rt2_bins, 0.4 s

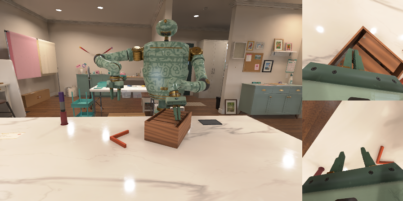R 379 -331 187, 0 0 -100, 34 94 0, 48. L 569 88 133, 50 13 -85, 17 -98 -5, 6. Base. Camera 1384 17 417, -97 -10 -23, -10 99 2

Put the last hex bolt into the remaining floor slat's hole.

0 128 128 128 128 128 128 144 128 127 127 129 127 128 206 128 128 128
